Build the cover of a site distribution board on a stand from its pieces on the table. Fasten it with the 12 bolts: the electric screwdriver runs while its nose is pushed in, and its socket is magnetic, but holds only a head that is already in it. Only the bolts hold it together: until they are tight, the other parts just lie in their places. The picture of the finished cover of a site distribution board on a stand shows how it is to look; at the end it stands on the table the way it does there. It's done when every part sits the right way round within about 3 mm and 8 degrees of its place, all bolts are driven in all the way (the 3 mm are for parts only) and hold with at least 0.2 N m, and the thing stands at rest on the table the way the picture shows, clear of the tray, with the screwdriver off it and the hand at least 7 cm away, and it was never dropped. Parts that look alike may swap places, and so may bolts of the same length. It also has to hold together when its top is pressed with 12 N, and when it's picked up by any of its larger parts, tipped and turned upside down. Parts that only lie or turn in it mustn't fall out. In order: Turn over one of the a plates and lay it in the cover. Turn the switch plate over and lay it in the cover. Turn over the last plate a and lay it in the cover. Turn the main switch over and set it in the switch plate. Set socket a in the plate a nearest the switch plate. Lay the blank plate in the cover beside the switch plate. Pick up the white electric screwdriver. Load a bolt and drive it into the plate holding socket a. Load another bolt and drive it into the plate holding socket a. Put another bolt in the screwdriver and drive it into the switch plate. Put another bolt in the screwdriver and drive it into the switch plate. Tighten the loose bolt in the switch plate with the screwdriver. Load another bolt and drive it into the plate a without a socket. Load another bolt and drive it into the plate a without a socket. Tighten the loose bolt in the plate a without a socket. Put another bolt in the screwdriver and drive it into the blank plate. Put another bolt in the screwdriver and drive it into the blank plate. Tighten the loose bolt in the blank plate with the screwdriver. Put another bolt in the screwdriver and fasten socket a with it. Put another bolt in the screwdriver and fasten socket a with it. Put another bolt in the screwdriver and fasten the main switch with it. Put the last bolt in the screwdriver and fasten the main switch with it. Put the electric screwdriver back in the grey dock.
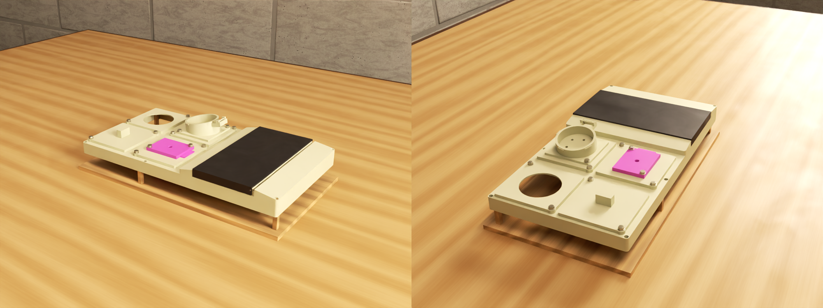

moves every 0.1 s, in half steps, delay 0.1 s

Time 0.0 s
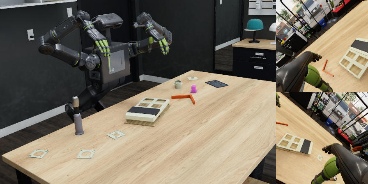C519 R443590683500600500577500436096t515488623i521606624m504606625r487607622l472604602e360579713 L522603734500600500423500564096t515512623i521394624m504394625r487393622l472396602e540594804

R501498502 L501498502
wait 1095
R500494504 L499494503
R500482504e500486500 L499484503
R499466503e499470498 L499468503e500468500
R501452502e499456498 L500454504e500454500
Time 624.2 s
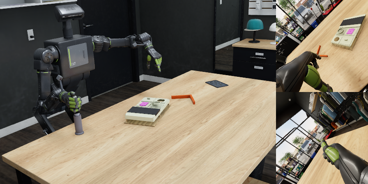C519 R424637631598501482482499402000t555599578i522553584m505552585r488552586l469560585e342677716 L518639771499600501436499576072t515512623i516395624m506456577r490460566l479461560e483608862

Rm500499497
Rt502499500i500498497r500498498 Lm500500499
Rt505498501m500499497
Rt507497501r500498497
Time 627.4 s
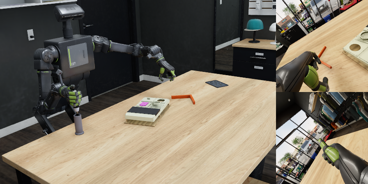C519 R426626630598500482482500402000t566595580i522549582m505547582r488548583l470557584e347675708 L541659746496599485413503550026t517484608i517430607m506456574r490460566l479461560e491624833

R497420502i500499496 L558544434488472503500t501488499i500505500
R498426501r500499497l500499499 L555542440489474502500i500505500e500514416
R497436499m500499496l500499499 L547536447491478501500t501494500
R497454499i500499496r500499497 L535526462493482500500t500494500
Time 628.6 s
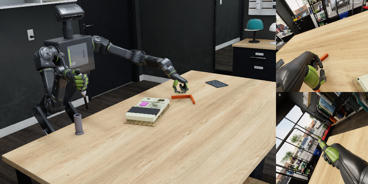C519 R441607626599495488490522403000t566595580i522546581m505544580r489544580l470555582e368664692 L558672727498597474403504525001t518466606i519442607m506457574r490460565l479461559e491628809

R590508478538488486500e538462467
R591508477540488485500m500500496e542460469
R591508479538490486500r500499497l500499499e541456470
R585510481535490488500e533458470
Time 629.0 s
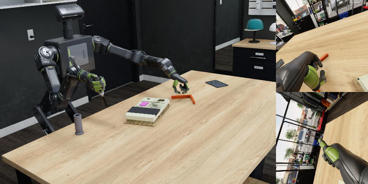C519 R462609622599486495503550413000t566595580i522546580m505544580r489544580l471554581e377655686 L558672727498597474403505525002t517466606i518440608m506456574r490460566l479461560e491628809

R571506482530490488500m500500495e529458475
R550504486525494492500i500499496r500499497l500499499
R526500493516496495500
R511498498m500500495
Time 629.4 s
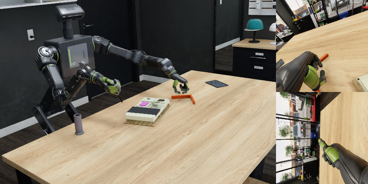C519 R476611619598479497512566426000t566595580i522545580m505543579r489543579l471553581e383649683 L558672727498597474403505525002t517466606i518440608m506456574r490460566l479461560e491628809

Rl500499499
R497498499r500499497
Ri500499496m500500495
R497498499503500501500l500499499
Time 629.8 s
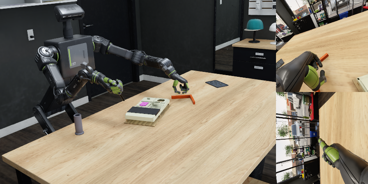C519 R477611619598478498513566426000t566595580i522545580m505542579r489542579l470553581e383649683 L558672727498597474403505525002t517466606i518440608m506456574r490460566l479461560e491628809

R498496501
Ri500500496r500499497
hold
hold
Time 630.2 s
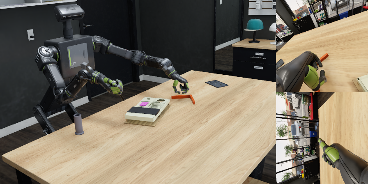C519 R477611619598478498513567427000t566595580i521544580m505542578r489541578l470552580e383648683 L558672727498597474403504525002t517466606i518440608m506456574r490460566l479461560e491628809

hold
hold
hold
Rm500500496
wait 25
B500501500
B501506500
B502515500
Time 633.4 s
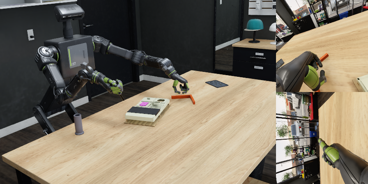C519 R477611619598478498513567427000t566595580i521544580m505541578r489541578l470552580e383648683 L558672727498597474403505525002t517466606i518440608m506456574r490460566l479461560e491628809

B503524500
B504533500
B504540500
B505547500
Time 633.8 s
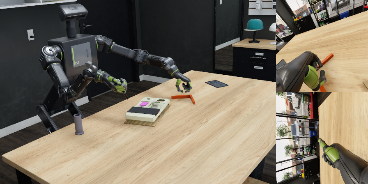C519 R486611626598478498513567427000t566595580i521544580m505541578r489541578l470552580e394648693 L566672735498597474403505525002t517466606i518440608m506456574r490460566l479461560e501628819

B506552500
B507558500
B507561500
B508564500
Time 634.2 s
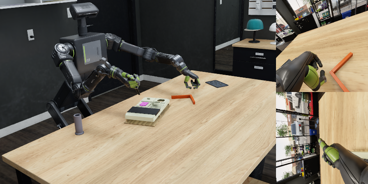C519 R503611643598478498513567427000t566595580i521544580m505541578r489541578l470552580e412648710 L584672751498597474403505525002t517466606i518440608m506456574r490460566l479461560e519628836

B508565500
B508566499
B507564499
R497496502 B507560500
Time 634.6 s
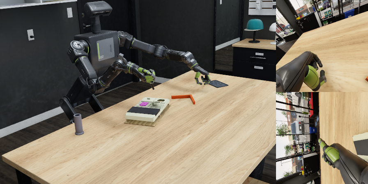C519 R522611660598478497513567427000t566595580i521544580m505541578r489541578l470552580e427648725 L602672769498597474403504525002t517466606i518440608m506456574r490460566l479461560e535628851

B506557500
B506552500
B506547500
B505540500
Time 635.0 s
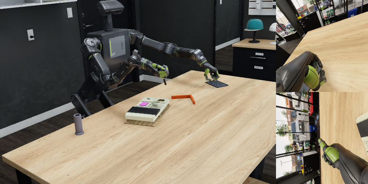C519 R540611678598478497513567427000t566595580i521544580m505541578r489541578l470552580e446649743 L621672787498596474403504526002t517466606i518440608m506456574r490460566l479461560e554628869

B504533500
B503524500
B502516500
B500508500
